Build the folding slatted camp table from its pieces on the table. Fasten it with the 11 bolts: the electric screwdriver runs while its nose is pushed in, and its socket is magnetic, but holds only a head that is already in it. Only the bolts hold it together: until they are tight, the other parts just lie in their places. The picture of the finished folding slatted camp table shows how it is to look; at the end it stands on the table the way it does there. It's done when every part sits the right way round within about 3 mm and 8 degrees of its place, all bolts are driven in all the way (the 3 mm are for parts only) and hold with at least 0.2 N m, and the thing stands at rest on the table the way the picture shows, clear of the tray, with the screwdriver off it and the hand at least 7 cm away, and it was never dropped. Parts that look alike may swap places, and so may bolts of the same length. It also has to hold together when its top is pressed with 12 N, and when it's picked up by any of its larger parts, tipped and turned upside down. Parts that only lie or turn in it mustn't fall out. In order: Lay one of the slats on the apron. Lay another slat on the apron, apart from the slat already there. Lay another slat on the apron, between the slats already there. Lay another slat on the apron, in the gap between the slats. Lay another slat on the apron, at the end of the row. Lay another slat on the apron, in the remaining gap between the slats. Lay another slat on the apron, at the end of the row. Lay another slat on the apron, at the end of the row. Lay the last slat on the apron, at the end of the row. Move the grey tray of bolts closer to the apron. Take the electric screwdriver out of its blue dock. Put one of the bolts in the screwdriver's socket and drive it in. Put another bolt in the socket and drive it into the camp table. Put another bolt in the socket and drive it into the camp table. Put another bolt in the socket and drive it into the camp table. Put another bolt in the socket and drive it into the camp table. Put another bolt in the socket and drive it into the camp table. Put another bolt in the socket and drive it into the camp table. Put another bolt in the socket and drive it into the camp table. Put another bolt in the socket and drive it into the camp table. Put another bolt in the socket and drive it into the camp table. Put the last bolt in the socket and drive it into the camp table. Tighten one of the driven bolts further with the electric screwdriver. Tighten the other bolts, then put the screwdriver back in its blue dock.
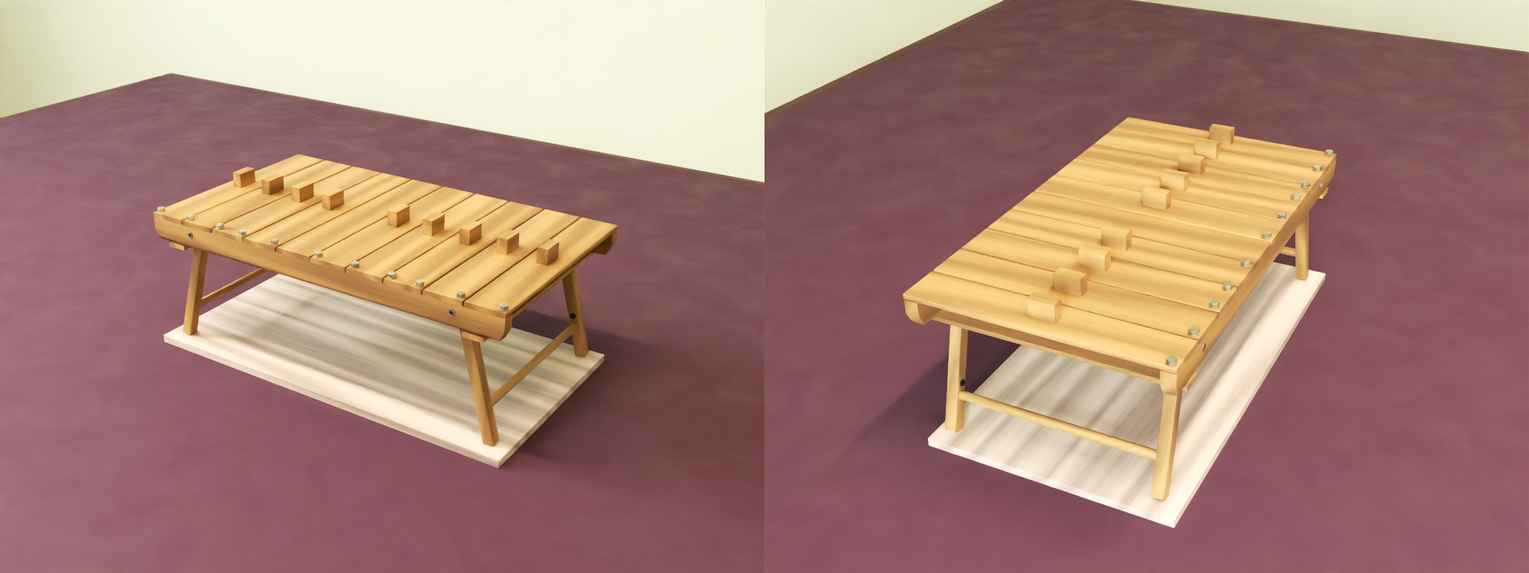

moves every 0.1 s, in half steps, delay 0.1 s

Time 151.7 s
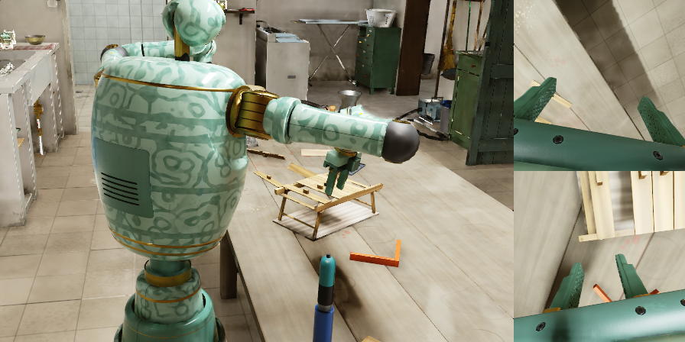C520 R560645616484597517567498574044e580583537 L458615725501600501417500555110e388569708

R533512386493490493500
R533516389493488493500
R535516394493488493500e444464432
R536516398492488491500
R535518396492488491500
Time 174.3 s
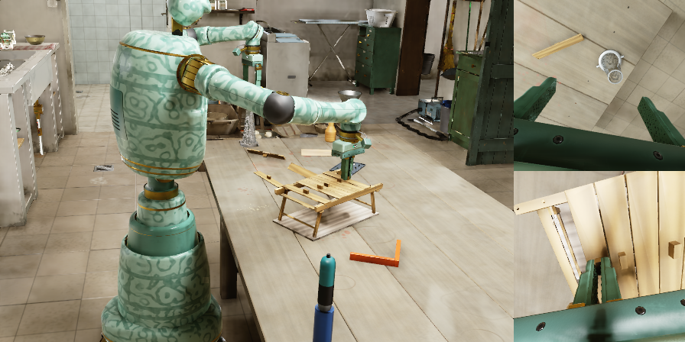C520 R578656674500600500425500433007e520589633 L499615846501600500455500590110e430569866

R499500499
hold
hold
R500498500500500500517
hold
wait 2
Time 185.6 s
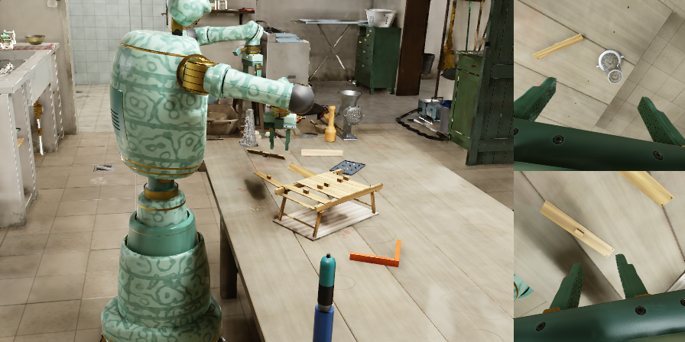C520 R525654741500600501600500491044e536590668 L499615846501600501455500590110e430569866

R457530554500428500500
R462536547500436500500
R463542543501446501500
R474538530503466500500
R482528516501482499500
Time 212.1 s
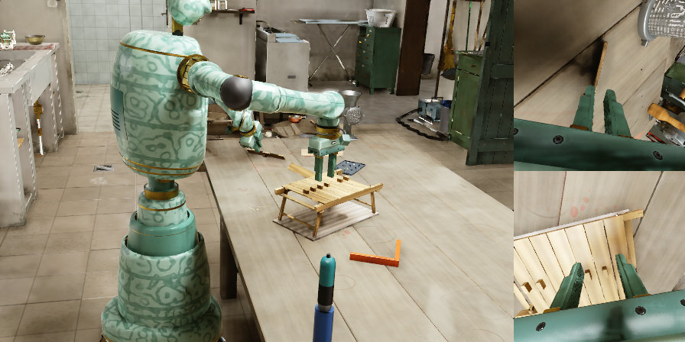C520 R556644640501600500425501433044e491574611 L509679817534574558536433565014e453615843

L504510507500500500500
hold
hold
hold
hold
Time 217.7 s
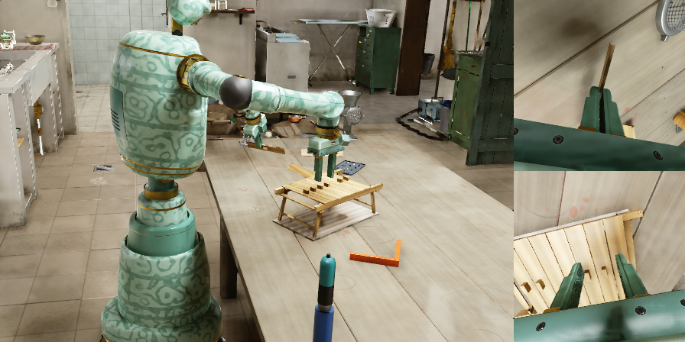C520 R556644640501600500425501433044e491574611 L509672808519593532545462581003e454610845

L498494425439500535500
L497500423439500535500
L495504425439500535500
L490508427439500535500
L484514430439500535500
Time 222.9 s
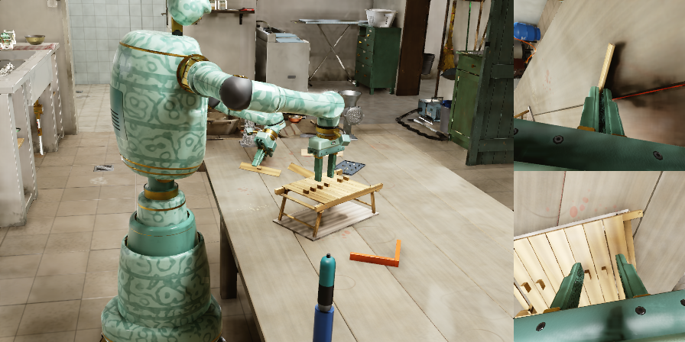C520 R556644640501600500425501433044e491574611 L503682771465567435533574558004e457625828

L501500501
L504500507
L505498511
L509496513
L515494510501500499503
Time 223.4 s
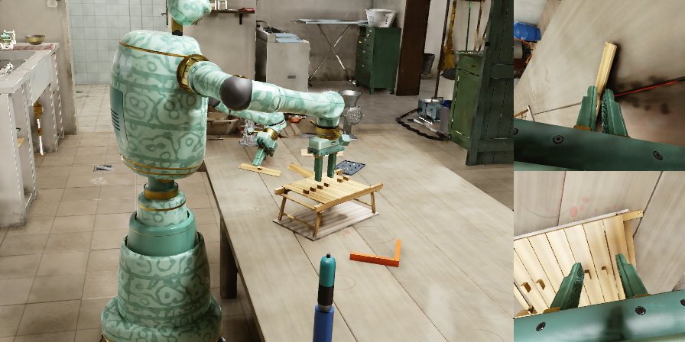C520 R556644640501600500425501433044e491574611 L504682773465567435533574558009e458625828

L524488497507500496500
L535480481514500492508
L535470470529500484500
L525462468542500474512
L495462489552500468500
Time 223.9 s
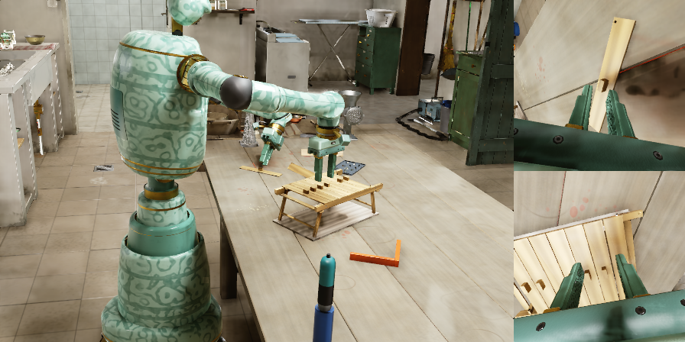C520 R556644640501600500425500433044e491574611 L512677769471579447539561569032e463620826

L467462512558498465509
L450462525556498466500
L447466528551500469503
L460476518536502480500
L477484508523500489500
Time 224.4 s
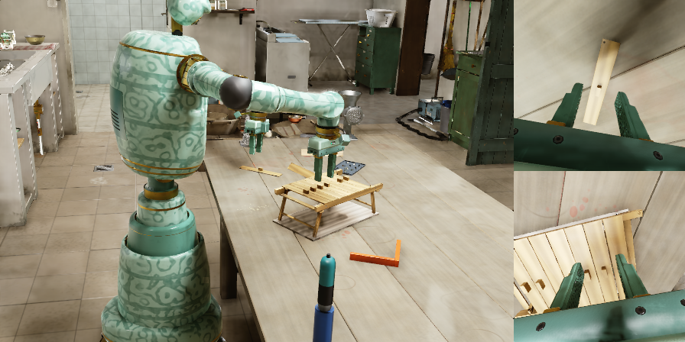C520 R556644640501600500425501433044e491574611 L503668773499600492549508587044e463608837

L490492501511500495500
L496498501504500499500e502502496
hold
hold
hold
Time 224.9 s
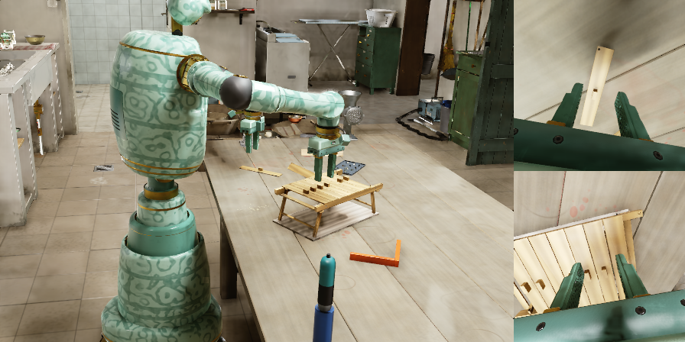C520 R556644640501600500425501433044e491574611 L501667774502600499548500587044e465605837

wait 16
L503500497500500500496
L509506495
L515518489500502500491
L522532485
L526544484500500500495
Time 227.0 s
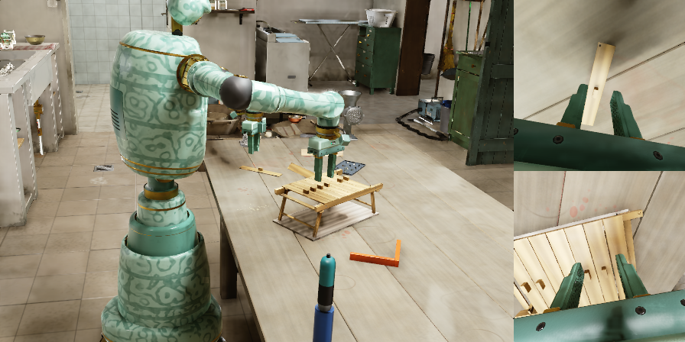C520 R556644640501600500425501433044e491574611 L503669772501600499549500587032e466607835

L526550484500500500500
L522552485
L516546491
L510534496
L503522497
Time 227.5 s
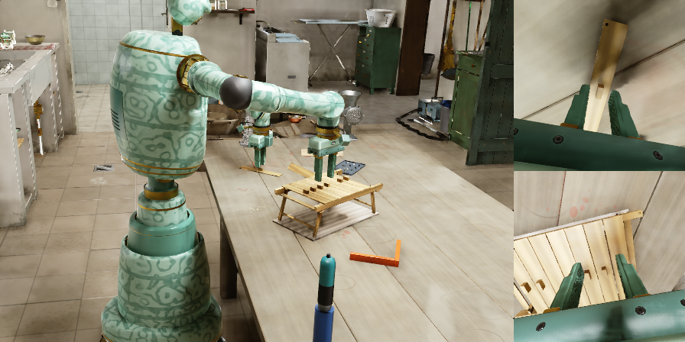C520 R556644640501600500425501433044e491574611 L509681769500600499549500587027e467614826

L500512500
hold
hold
hold
hold
hold
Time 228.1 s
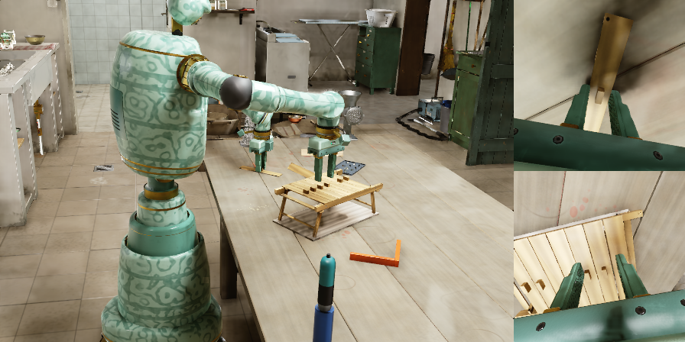C520 R556644640501600500425501433044e491574611 L510685769501600499549500587027e466616825

hold
L500500500500500500473
hold
hold
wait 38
L499490501
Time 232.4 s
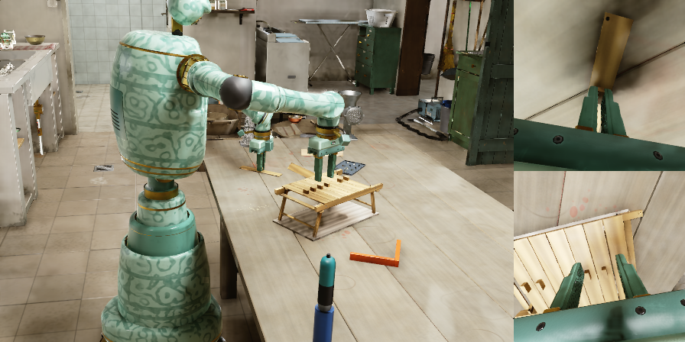C520 R556644640501600500425501433044e491574611 L510685769501600499549500587007e466616825

L497478503
L498460504500498500500
L500440506500494500500
L504424513500486500500
L509416522501478501500
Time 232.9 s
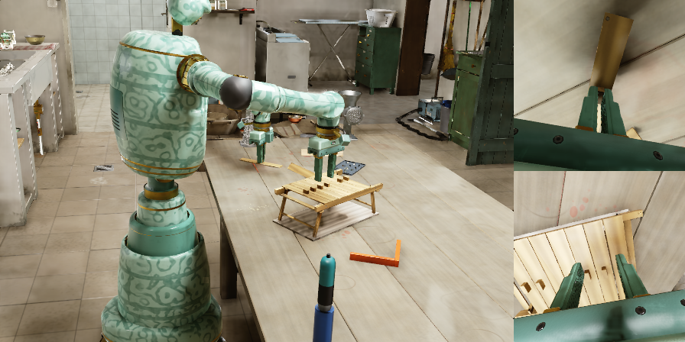C520 R556644640501600500425501433044e491574611 L510675770502600499546500589007e468611828

L510414531500470503500
L510412540499460501500
L511418553500452500500e493440539
L515426566501446501500
L517442571501448501500
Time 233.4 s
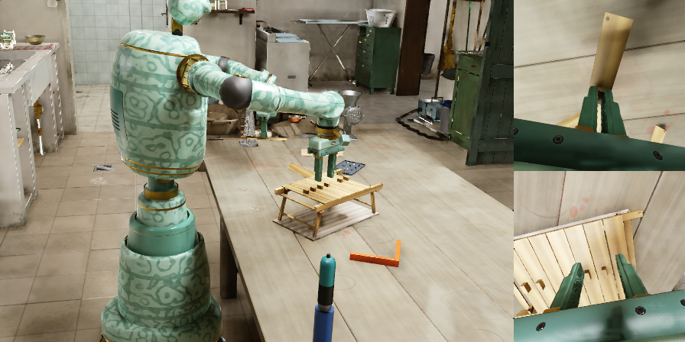C520 R556644640501600500425501433044e491574611 L513652780502600500513500599007e468595837

L518458568500454500500
L512474554500466500500
L510484540500480500500
L505494523500492500500
L502498511
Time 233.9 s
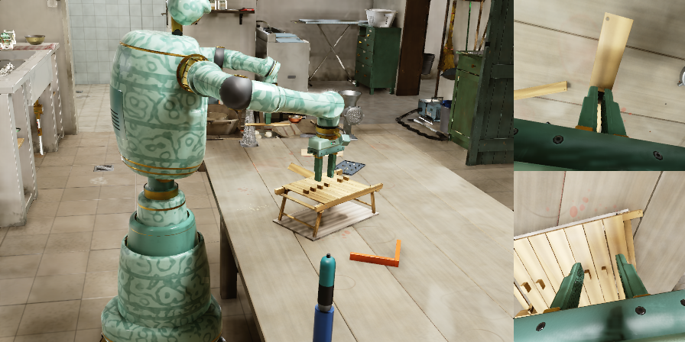C520 R556644640501600500425501433044e491574611 L516644795501600500481500598007e464586845

hold
hold
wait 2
B500499495
B501497487
B501495477
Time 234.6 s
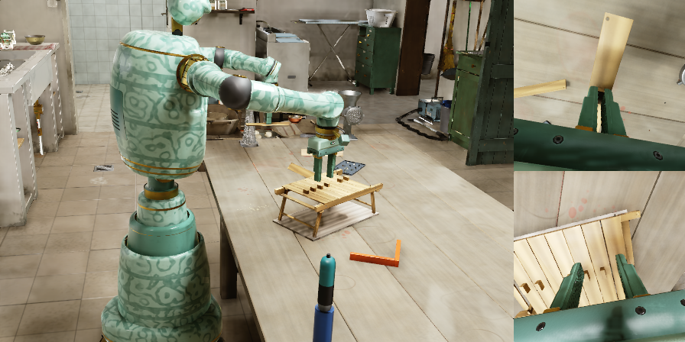C520 R555644638501600499425500434044e491574610 L517644795502600500482501598007e464586845

B501493468
B502491459
L499498499 B502489450
B502487443
B502485437
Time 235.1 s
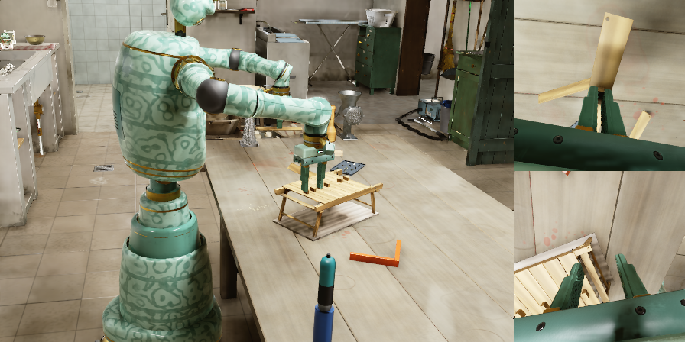C520 R543644615501600499416500446044e477574598 L528644775501600500497500600007e481586835

B503484430
B503483425
B502482422
B502481419
B503481419
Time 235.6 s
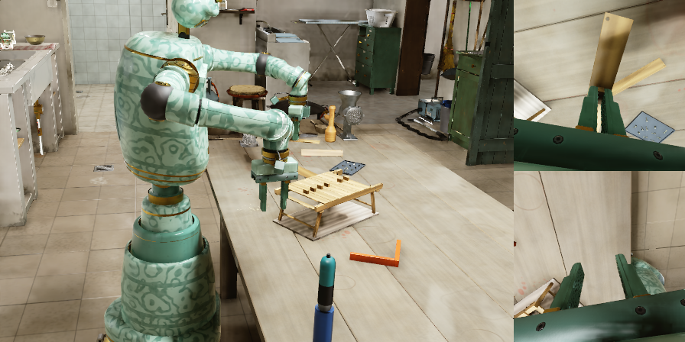C520 R512644578501600499404500471044e445574580 L541644736501600499524500597007e511586807

B503482419
B503482419
B502482422
B502482425
B503483428
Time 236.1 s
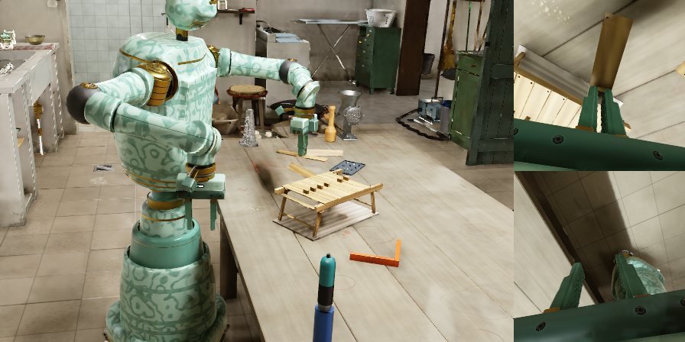C520 R468644548501600499400501500044e404574570 L542644690501600499552500586007e535586767

B503485434
B502487440
B502488447
B502490456
B501492464
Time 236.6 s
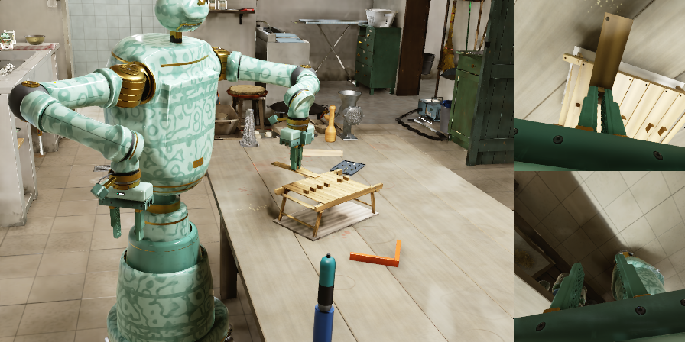C520 R430644535500600499403501523044e371574571 L534644657501600499570500572007e545586732

B501494474
B501496483
B500498492
hold
hold
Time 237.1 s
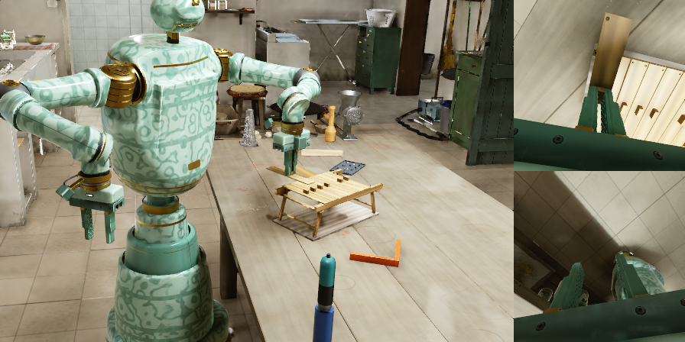C520 R417644533500600499405501530044e359574574 L530644647501600499575500567007e546586718

hold
hold
hold
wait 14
L501502499
L506508489
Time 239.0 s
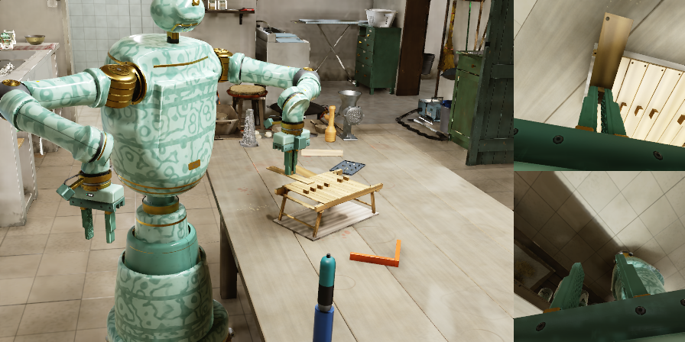C520 R417644533500600499405501530044e359574574 L530644647501600499575500567007e546586718

L512516478
L522528465
L525538463
L524540470
L516536479
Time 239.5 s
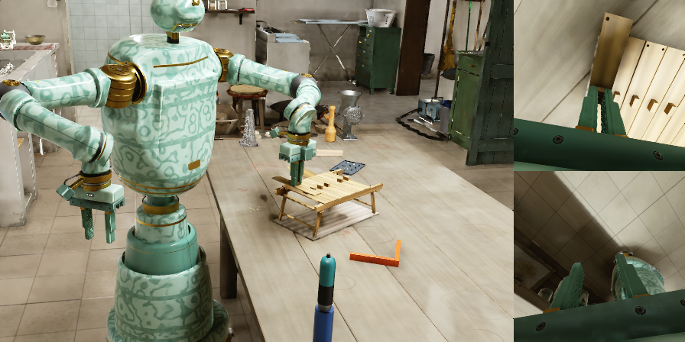C520 R417644533500600499405501530044e359574574 L535651640500600499574500567007e543590712

L509524489
L503512497
L500504500
hold
hold
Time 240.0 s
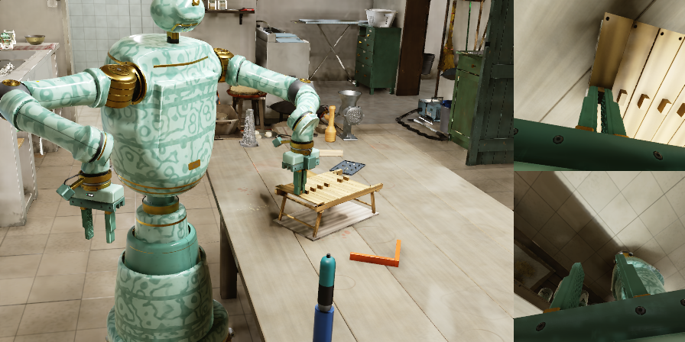C520 R417644533500600499405501530044e359574574 L537656638501600499575500567007e542594710

hold
hold
L499500501
L499502501
L499504501
L500506500
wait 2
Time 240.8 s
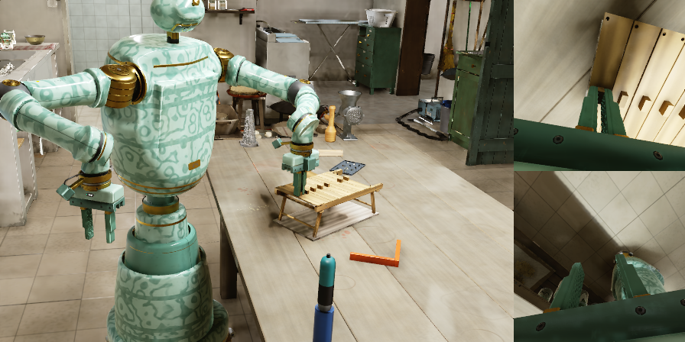C520 R417644533500600499405501530044e359574574 L537657638501600499575500567007e542595710

hold
L500500500
hold
L500500500500502500517
hold
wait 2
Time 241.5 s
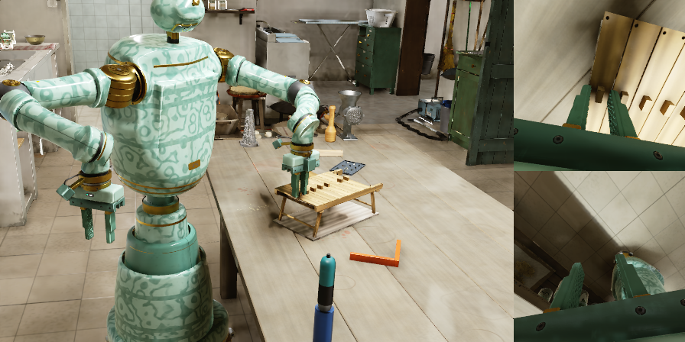C520 R417644533500600499405501530044e359574574 L537657637501600499575500566024e541595710

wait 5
L499498501
L497490503
L494480505500500500505
L491468514
L485460522500500500509
L479458530
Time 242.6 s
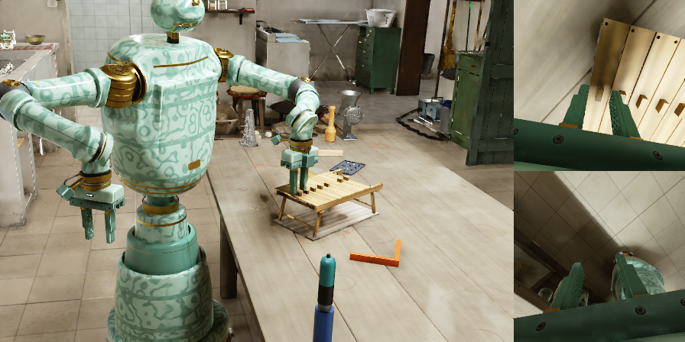C520 R417644533500600499405501530044e359574574 L536653639501600499575500566029e542592711

L473462533500500500506
L478472529
L485484519
L493494510
hold
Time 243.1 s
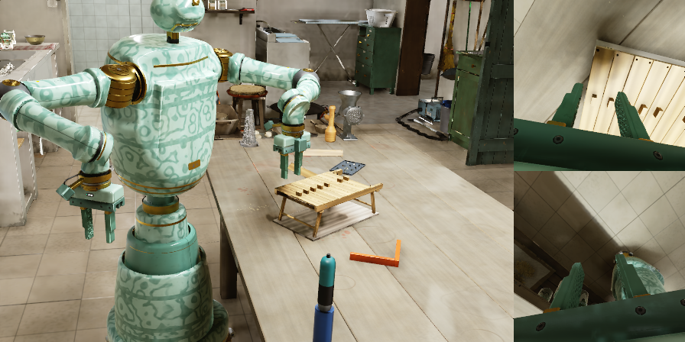C520 R417644533500600499405501530044e359574574 L530645646501600498575500566044e545586717

L499498501
hold
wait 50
L500500506
L501500518
L504500540
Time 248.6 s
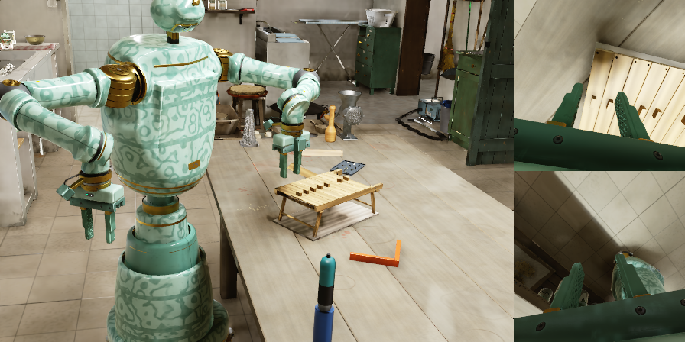C520 R417644533500600499405501530044e359574574 L530645646501600499575500566044e546586718

L511502564
L514504583
L514504594e510508592
L514506597500502503500
L517506597
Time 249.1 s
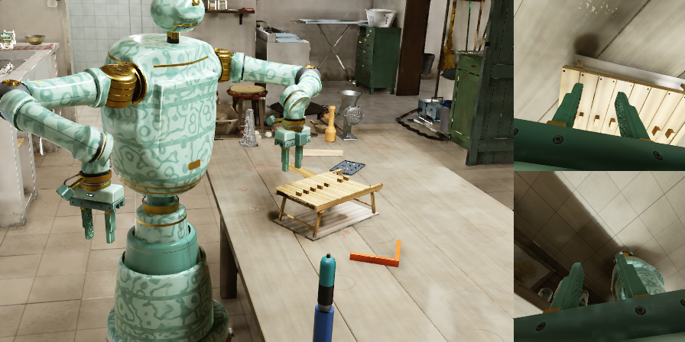C520 R417644533500600499405501530044e359574574 L533646666501600498575501566044e548587741

L522506600500502503500
L522506600500502503500
L521506604500504503500
L518506607
L515504604501502501500
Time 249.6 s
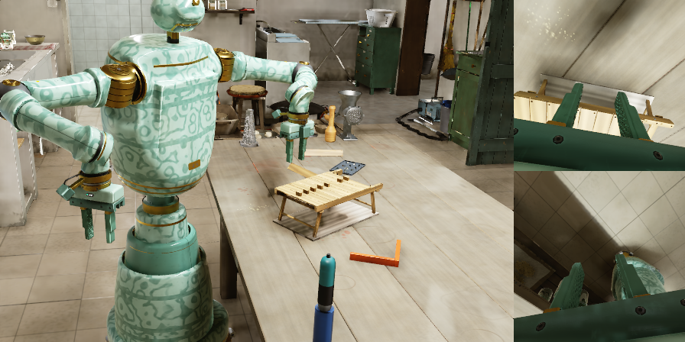C520 R417644533500600499405501530044e359574574 L537647691499600497577503564044e544587764

L515506601500504503500
L515506598
L515504601500502503500
L515506601500504503500
L515508598
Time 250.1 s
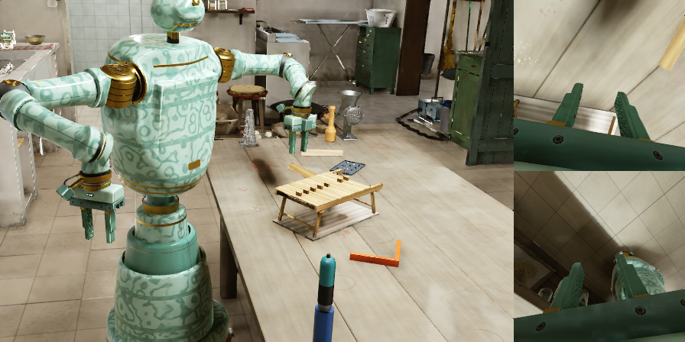C520 R417644533500600499405501530044e359574574 L541649721497600496578505562044e525582794

L515510598499502501500
L515510595500504503500
L515514598500504503500
L515518598
L515522598499502501500
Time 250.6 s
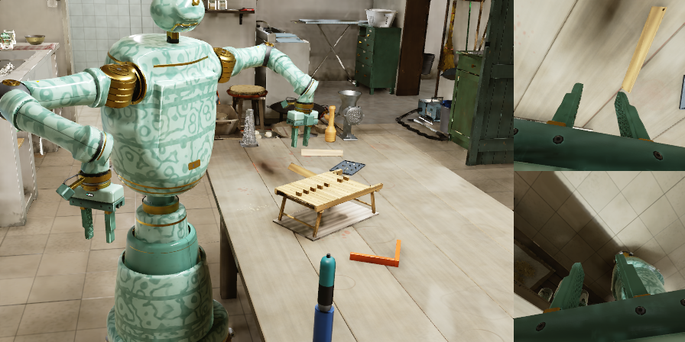C520 R417644533500600499405501530044e359574574 L545652744495600495580507559044e511575805

L514526594499504501500e455488523
L511532585499504501500
L510540573499504501500
L508540555
L507528531
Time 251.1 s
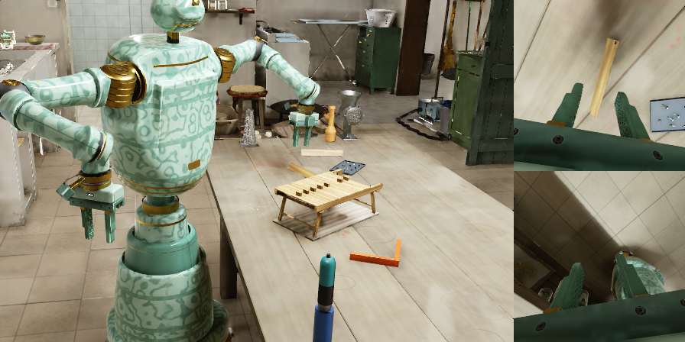C520 R417644533500600499405501530044e359574574 L548660769493599493582510557044e501572811

L507516516
L503506506
hold
hold
hold
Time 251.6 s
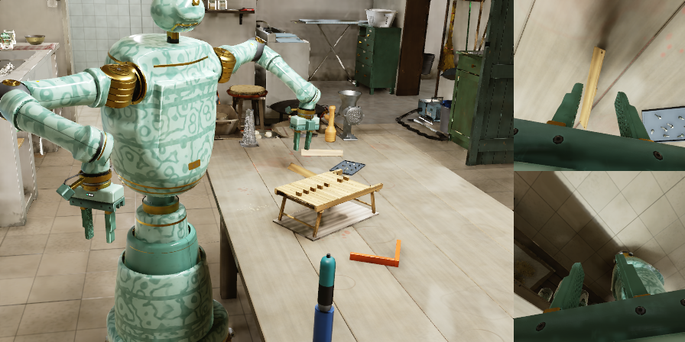C520 R417644533500600499405501530044e359574574 L549664773493600493582510556044e501572810

hold
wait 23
L500502500498500504497
L503506500495500510507
L507510499490500518490
L509518497481500529491
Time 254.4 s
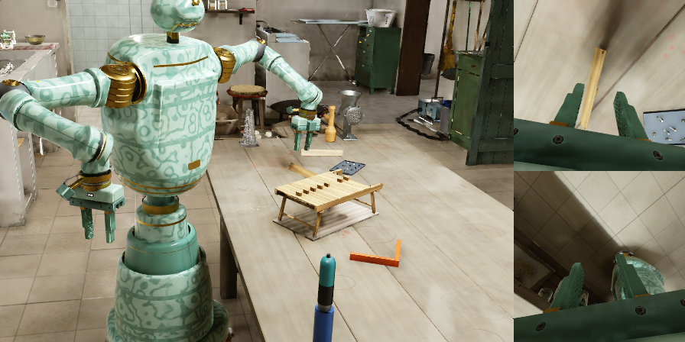C520 R417644533500600499405501530044e359574574 L549665773488599491581515556039e503573810

L507524496475500540488
L504528493470500547500
L502530490470500544494
L500532489476498533500
L499530487484498524500
